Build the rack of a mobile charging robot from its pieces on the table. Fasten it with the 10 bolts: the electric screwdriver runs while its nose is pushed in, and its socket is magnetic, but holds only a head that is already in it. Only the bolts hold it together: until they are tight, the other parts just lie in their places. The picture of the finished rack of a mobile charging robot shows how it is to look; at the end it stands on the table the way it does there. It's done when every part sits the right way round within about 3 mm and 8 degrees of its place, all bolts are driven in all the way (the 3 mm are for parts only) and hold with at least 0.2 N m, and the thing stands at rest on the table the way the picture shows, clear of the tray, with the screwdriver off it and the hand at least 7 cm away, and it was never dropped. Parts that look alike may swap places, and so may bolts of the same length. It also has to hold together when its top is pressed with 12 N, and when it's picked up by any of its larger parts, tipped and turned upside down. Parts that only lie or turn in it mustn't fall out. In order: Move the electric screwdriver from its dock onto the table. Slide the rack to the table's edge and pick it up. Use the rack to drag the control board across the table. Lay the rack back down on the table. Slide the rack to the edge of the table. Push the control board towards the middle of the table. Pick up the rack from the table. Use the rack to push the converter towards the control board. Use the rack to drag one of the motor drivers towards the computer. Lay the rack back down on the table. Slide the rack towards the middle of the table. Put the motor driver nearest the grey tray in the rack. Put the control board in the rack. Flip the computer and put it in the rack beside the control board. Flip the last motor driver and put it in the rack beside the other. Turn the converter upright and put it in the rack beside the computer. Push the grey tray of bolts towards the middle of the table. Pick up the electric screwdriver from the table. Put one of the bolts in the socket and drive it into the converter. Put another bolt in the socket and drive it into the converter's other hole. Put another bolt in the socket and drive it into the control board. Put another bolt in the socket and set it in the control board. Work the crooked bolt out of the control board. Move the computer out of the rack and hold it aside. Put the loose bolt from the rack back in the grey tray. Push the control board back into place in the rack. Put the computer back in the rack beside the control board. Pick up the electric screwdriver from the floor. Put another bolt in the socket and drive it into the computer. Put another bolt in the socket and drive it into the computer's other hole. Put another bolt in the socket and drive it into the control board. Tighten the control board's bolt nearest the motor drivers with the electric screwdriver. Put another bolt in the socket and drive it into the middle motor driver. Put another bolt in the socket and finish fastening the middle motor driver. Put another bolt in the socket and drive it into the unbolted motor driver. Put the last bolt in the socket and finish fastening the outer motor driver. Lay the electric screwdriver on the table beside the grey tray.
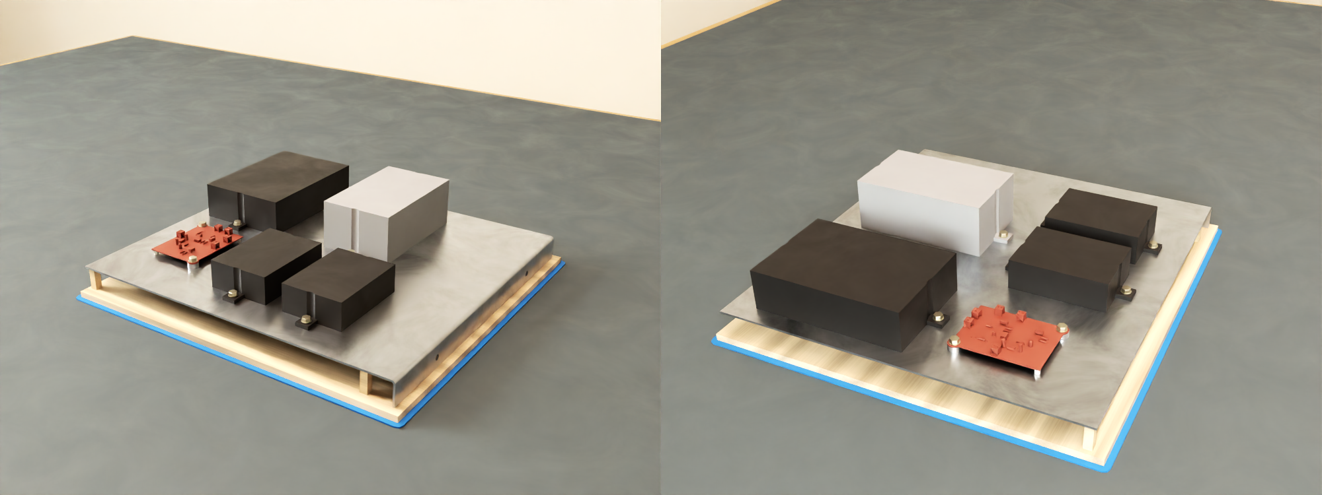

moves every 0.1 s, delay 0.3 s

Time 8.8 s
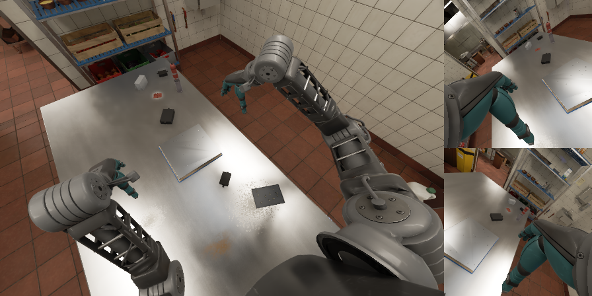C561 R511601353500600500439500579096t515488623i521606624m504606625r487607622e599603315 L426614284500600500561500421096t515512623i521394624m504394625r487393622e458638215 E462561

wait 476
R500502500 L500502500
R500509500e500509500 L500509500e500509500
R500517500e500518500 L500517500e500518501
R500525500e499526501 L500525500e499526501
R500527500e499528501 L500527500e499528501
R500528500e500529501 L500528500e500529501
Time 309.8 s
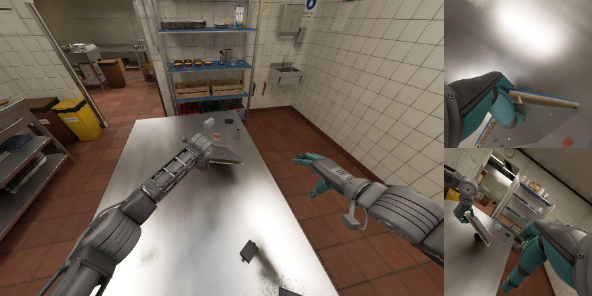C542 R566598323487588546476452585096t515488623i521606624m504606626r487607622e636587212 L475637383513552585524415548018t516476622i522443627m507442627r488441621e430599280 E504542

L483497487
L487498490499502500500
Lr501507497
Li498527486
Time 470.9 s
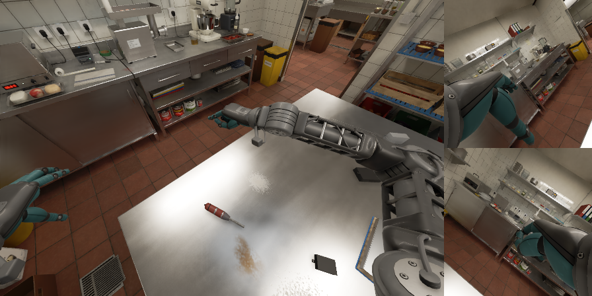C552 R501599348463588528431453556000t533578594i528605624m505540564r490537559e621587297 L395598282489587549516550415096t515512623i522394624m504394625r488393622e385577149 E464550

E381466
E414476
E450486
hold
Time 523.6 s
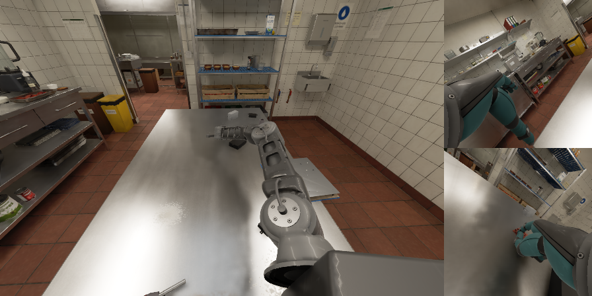C537 R501649475506595530518470594000t533578594i529610621m505540564r490537559e543576369 L393606178454587521577550461096t515512623i522394624m504394625r488393622e493583089 E415537

R488501483
R487501483500500500500i500498501
R487501483
R487501483i500497502
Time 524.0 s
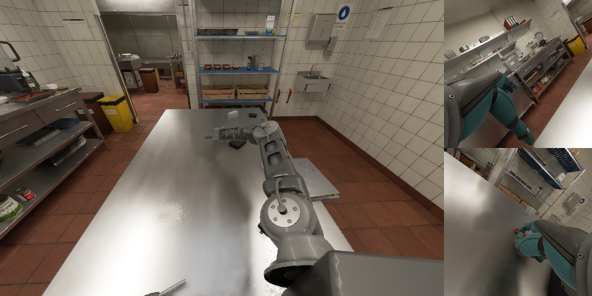C537 R498649471506595530518469593000t533578594i529611621m505540564r490537559e544575369 L393606178454587521577550461096t515512623i522394624m504394625r488393622e493583089 E415537

R487501483
R487502483
R487502483
R487501483i500496501
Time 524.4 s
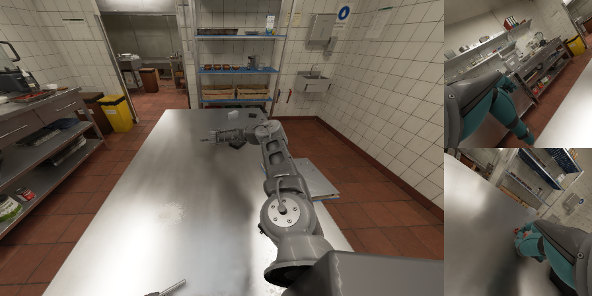C537 R493649464506595530518469593000t533578594i529611621m505540564r490537559e546574369 L393606178454587521577550461096t515512623i522394624m504394625r488393622e493583089 E415537

R487501482i500496501
R487502482
R487502482
R487501483
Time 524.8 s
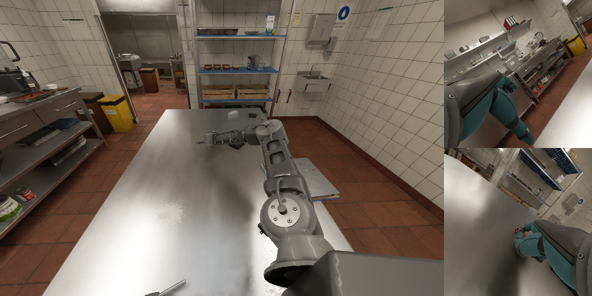C537 R487649458506595531518469593000t533578594i529610622m505540564r490537559e546573369 L393606178454587521577550461096t515512623i522394624m504394625r488393622e493583089 E415537

R487501483
R487502483
R487502482i501496501
R486501482
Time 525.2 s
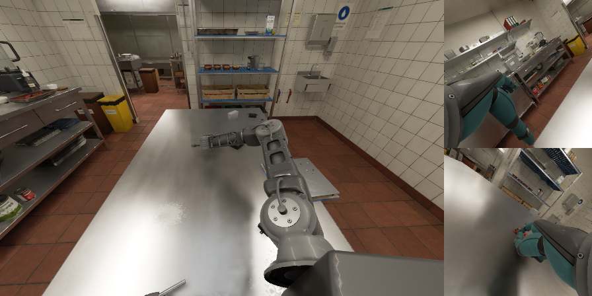C537 R482649451506595531518469593000t533578594i528611621m505540564r490537559e546573369 L393606178454587521577550461096t515512623i522394624m504394625r488393622e493583089 E415537

R487501482
R487501482
R487501483i500496501
R487501483i500495502
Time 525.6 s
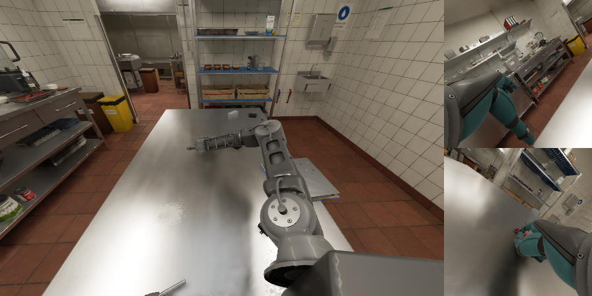C537 R477649444506595530518469593000t533578594i529610621m505540564r490537559e545574369 L393606178454587521577550461096t515512623i522394624m504394625r488393622e493583089 E415537

R487501483
R487501482
R487502482
R487502483
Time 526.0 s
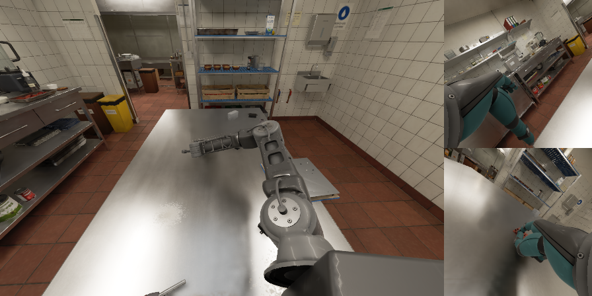C537 R472649437506595531518469593000t533578594i529610621m505540564r490537559e543574369 L393606178454587521577550461096t515512623i522394624m504394625r488393622e493583089 E415537

R487501483
R487501482
R487501482
R487502483
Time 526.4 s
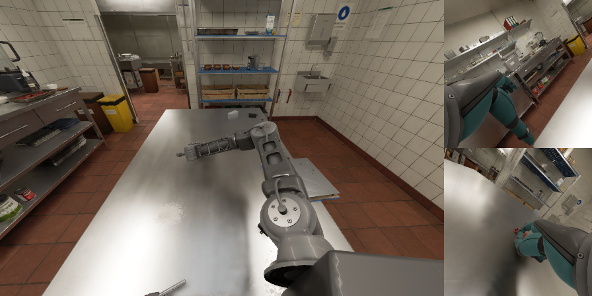C537 R467649430506595531518469593000t533578594i529610621m505540564r490537559e541576369 L393606178454587521577550461096t515512623i522394624m504394625r488393622e493583089 E415537

R488501484
R490501486
R494501491
hold
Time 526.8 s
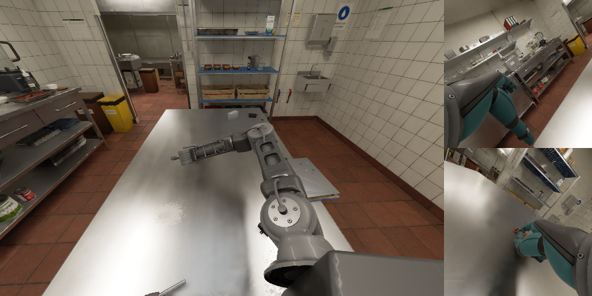C537 R462649423506595531518469593000t533578594i529610621m505540564r490537559e538577369 L393606178454587521577550461096t515512623i522394624m504394625r488393622e493583089 E415537

hold
hold
hold
hold
hold
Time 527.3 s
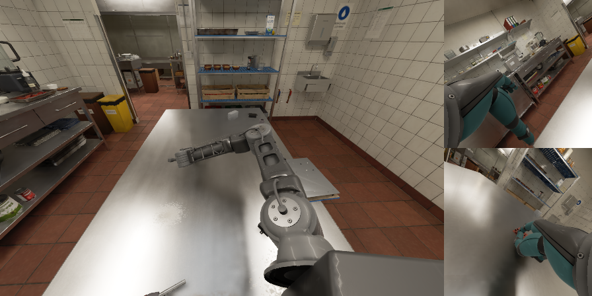C537 R460649420506595530518469593000t533578594i529610621m505540564r490537559e537578369 L393606178454587521577550461096t515512623i522394624m504394625r488393622e493583089 E415537

Ri500495501
R500498500
R500493500
R501489500i500496501
R501487501i500500501
R501480501i500504499
R500473501
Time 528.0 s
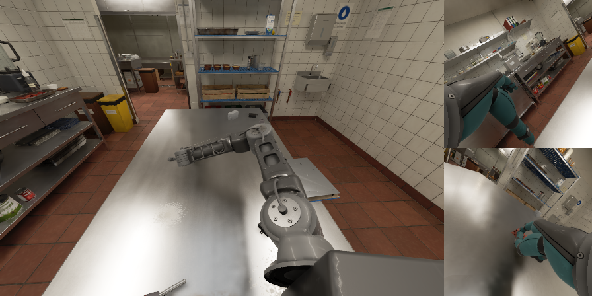C537 R460648420506595530518469593000t533578594i529605622m505540564r490537559e537577369 L393606178454587521577550461096t515512623i522394624m504394625r488393622e493583089 E415537

R499467500i500503499
R499466499
R500470499
R500478500
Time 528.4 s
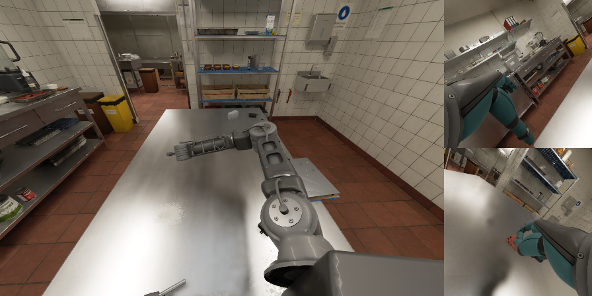C537 R460639420506595530518469593000t533578594i529609622m505540564r490537559e539576369 L393606178454587521577550461096t515512623i522394624m504394625r488393622e493583089 E415537

R499488500
hold
hold
hold
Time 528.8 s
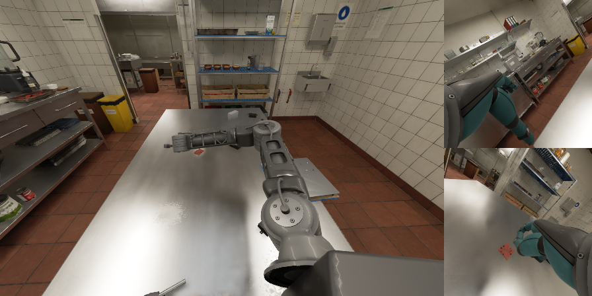C537 R460627420506595530518469593000t533578594i529610621m505540564r490537559e542574369 L393606178454587521577550461096t515512623i522394624m504394625r488393622e493583089 E415537

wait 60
R500497500 L500497500
R500490500e501491500 L500490500e500490500
R500482500e500481500 L500482500e500481500
R500475500e500473500 L500475500e500473500
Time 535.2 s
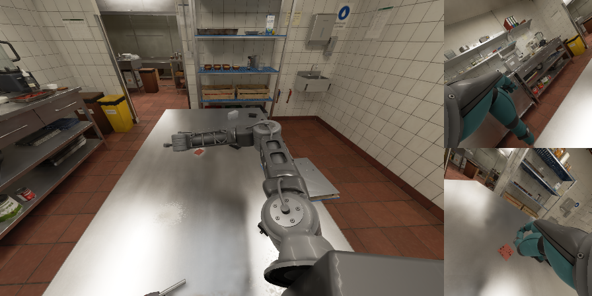C537 R459627420506595530518469593000t533578594i529610621m505540564r490537559e542574369 L393606178455587521577550461096t515512623i522394624m504394625r488393622e493583089 E415537

R500472500e500470500 L500472500e500471500
R501469500e500469500 L500469500e500469500
R500470500e500470500 L500470500e500469500
R500474500e500474500 L500474500e500473500
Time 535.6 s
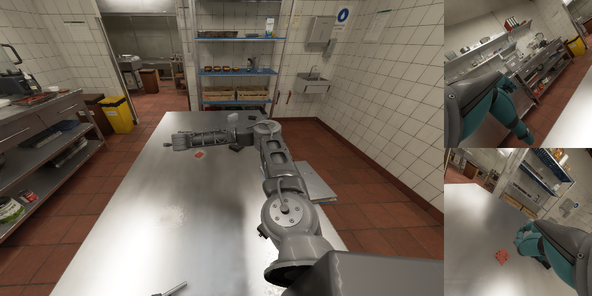C536 R461627420506595530518469593000t533578594i529610621m505540564r490537559e544576369 L396606177454586521578550462096t515512623i522394624m504394625r488393622e496585089 E415537

R500481500e500480500 L500480500e500480501
R500488500 L500489500
R500496500
hold
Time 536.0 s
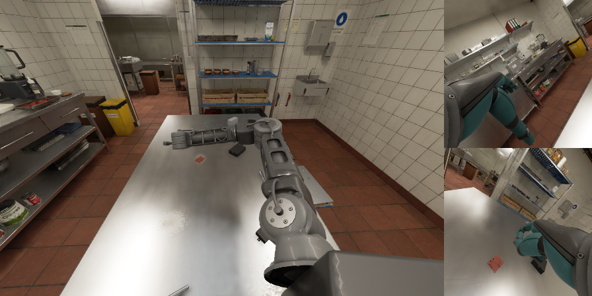C537 R459625420506595530519469593000t533578594i529610621m505540564r490537559e541573368 L391604177455586521577550461096t515512623i522394624m504394625r488393622e490582088 E415537

hold
hold
hold
hold
hold
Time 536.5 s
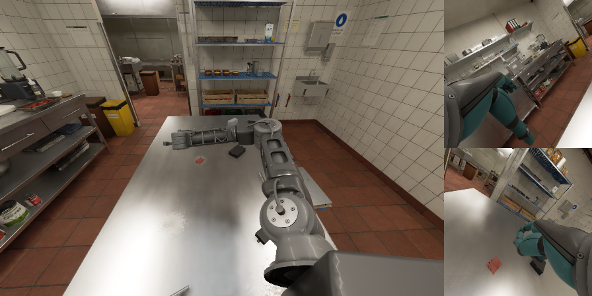C537 R460625421506595530519469593000t533578594i529610621m505540564r490537559e543572370 L393604179455587521577550461096t515512623i522394624m504394625r488393622e493582090 E415537

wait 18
R496499496500498500500
R490497489501495500500
R481495479501490500500
R473494470502485500500
R469493465502482501500
R467492462502481501500
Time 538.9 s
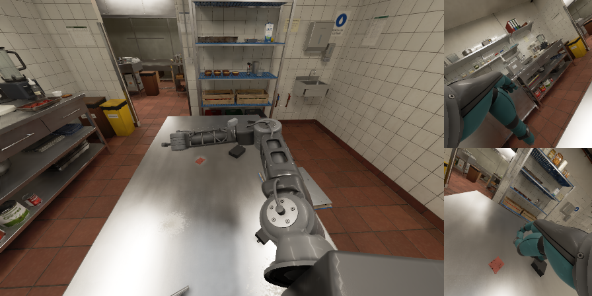C537 R458624418505595531514469594000t533578594i529610621m505540564r490537559e542572369 L393604179455587521577550461096t515512623i522394624m504394625r488393622e493581090 E415537

R466491462502480500500
R467492462502480500500
R467492463502481501500
R467492462502481501500
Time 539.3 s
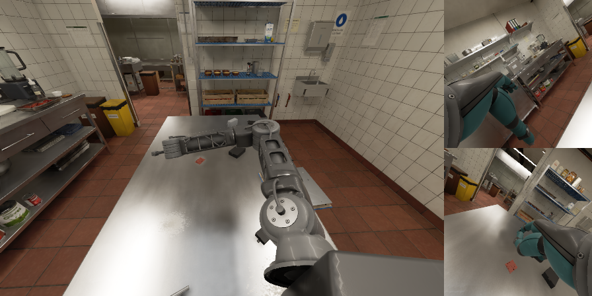C537 R445621404496594534490466593000t533578594i529610621m505540564r490537559e541573370 L393604179455587521577550461096t515512623i522394624m504394625r488393622e493581090 E415537

R467491463502480500500
R467491463502480500500
R467491463502481501500
R468491462502481501500
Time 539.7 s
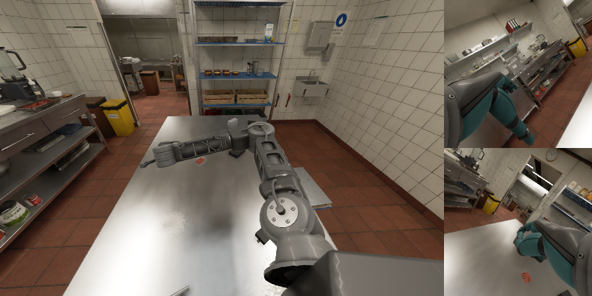C537 R431617388486593534465463586000t533578594i529610621m505540564r490537559e536576370 L393604179455587521577550461096t515512623i522394624m504394625r488393622e493581090 E415537

R470491461502480501500
R473491460502480501500
R477492459502481500500
R480492459502481500500
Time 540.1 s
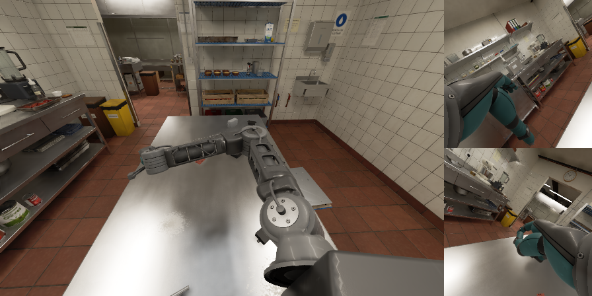C537 R417614373477592532443460572000t533578594i529610621m505540564r490537559e530579370 L393603179455587521577550461096t515512623i522394624m504394625r488393622e493582090 E415537

R483492459501480501500
R486492460501480502500
R490492460500481502500
R492492460499481502500e498497500
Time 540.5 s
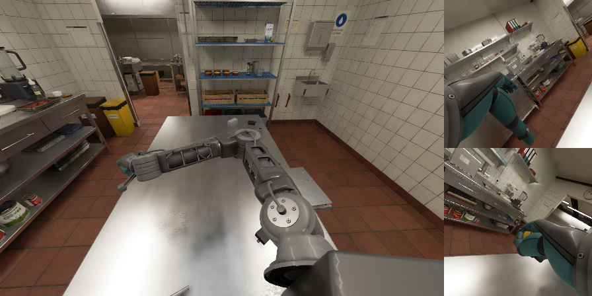C537 R407610355468591527426458552000t533578594i529610621m505540564r490537559e524582369 L393603178455587521577550461096t515512623i522394624m504394625r488393622e493582090 E415537

R494491460499480502500
R496492460499480503500
R498493459499480503500
R500492458499481502500
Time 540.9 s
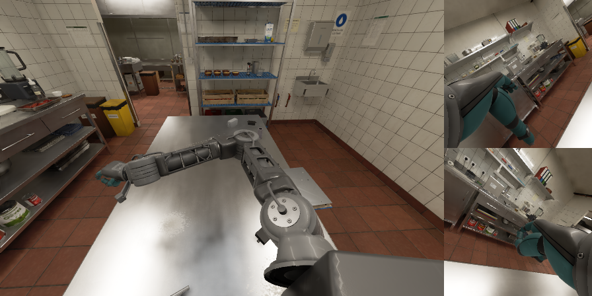C537 R402607338460590517415456530000t533578594i529610621m505540564r490537559e522583369 L393604178455587521577550461096t515512623i522394624m504394625r488393622e493582090 E415537

R501491457499481502500
R503491456499481502500
R504492458499481502500
R504491459499481502500
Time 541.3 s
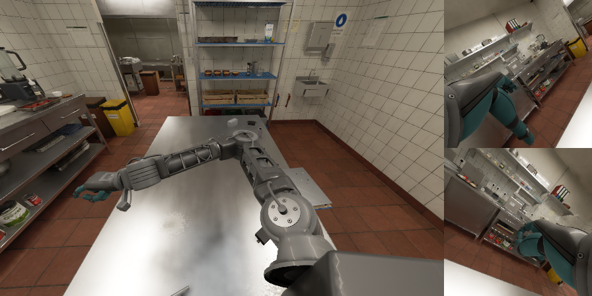C537 R402604321454589505412453506000t533578594i529610621m505540564r490537559e521583368 L393604179455587521577550461096t515512623i522394624m504394625r488393622e493582090 E415537

R503493467499485502500
R502495477499490501500
R502498488499494501500
hold
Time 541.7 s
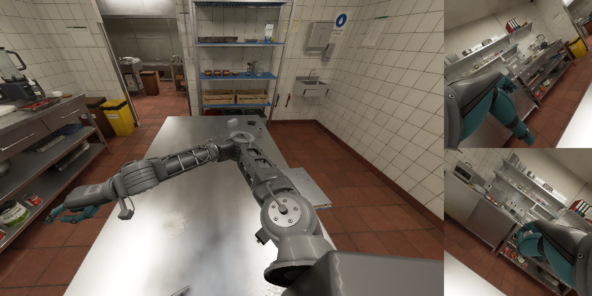C537 R403600303452587491415451483000t533578594i529610621m505540564r490537559e518584368 L393604179455587521577550461096t515512623i522394624m504394625r488393622e493582090 E415537

R500500500500500500500
hold
R500500500
hold
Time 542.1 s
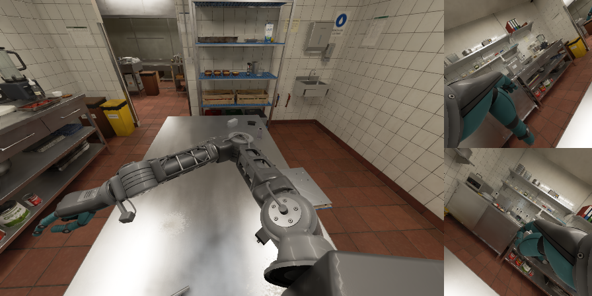C537 R404599298451586487417450478000t533578594i529610621m505540564r490537559e517585367 L393604179455587521577550461096t515512623i522394624m504394625r488393622e493582090 E415537

hold
Rt500500501
Rt500492510i498500501m500499506r500500501
Rt496469526i496498502m500502527r500495514
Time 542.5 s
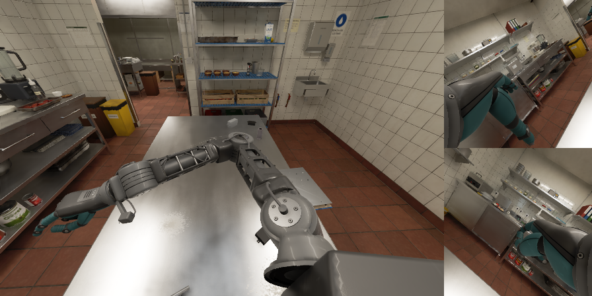C537 R404599298451586487416450478000t533578594i529610621m505540564r490537559e517585367 L393604179455587521577550461096t515512623i522394624m504394625r488393622e493582090 E415537

Rt490440531i494497503m499530554r498512549
Rt487427520i494496502m499554552r497544561
Rt486440504m499562531r497570544
Rt491465495r499552515
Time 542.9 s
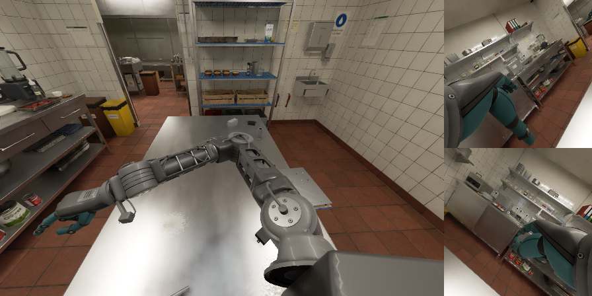C537 R404599298451586487416450478000t531560613i526609623m506538582r491533568e517585367 L393604179455587521577550461096t515512623i522394624m504394625r488393622e493582090 E415537

Rt495485496m500519500r500524500
Rr500512498
hold
hold
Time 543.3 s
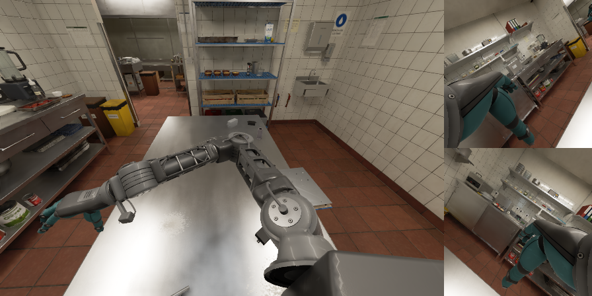C537 R404599298451586487416450478096t516491624i521606624m504602626r488597623e517585367 L393604179455587521577550461096t515512623i522394624m504394625r488393622e493582090 E415537

hold
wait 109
B496499498
B490499495
B483498492
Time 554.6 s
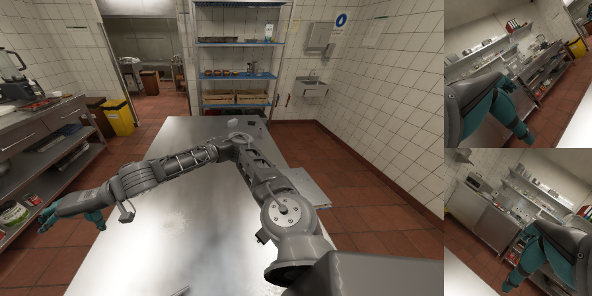C537 R404599298451586487416450478096t515488623i521606624m504606626r487607622e517585367 L393604179455587521577550461096t515512623i522394624m504394625r488393622e493582090 E415537

B476497490
B469495487
B463494484
B458493481
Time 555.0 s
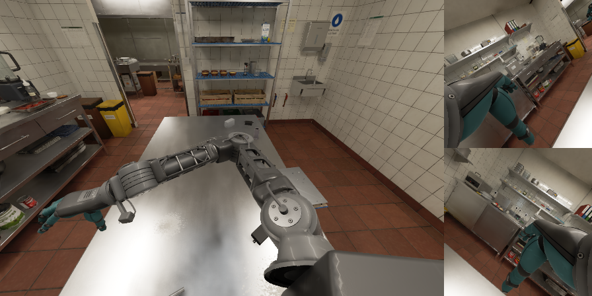C537 R408599300451586487416450478096t515488623i521606624m504606626r487607622e520584368 L397603180455587521577550461096t515512623i522394624m504394625r488393622e497581091 E415537

B453492479
B447490477
B443488475
B439486473
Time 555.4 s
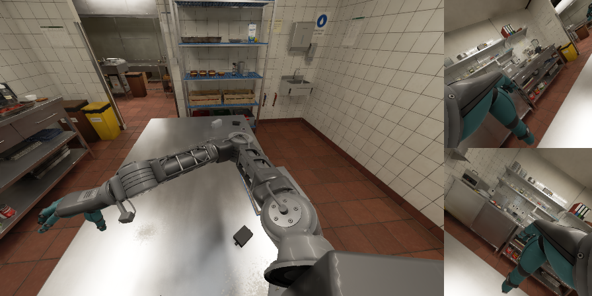C537 R405602298451586488416450479096t515488623i521606624m504606626r487607622e515587366 L394607179455587521577550461096t515512623i522394624m504394625r488393622e492584089 E415537

B435484471
B432482470
B430480469
B429478468
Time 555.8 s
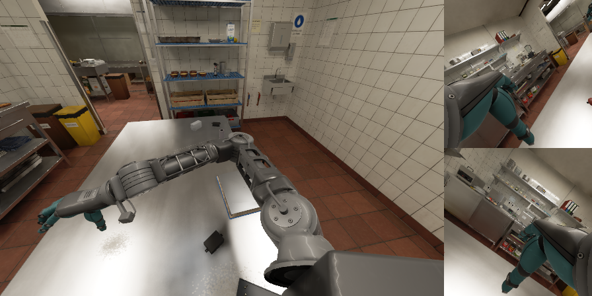C537 R407600297451586488416450478096t515488623i521606624m504606626r487607622e516585365 L396605177455587521577550461096t515512623i522394624m504394625r488393622e494582087 E415537

B428476467
B427474467
B428472467
B429470467
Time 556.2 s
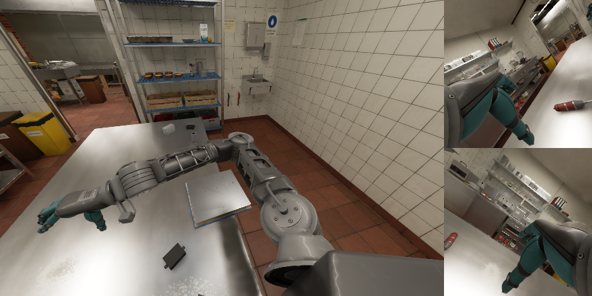C537 R405598296451586487416450478096t515488623i521606624m504606626r487607622e513584364 L394603177455587521577550461096t515512623i522394624m504394625r488393622e492581086 E415537

B431469468
B434468469
B437468470
B440469471
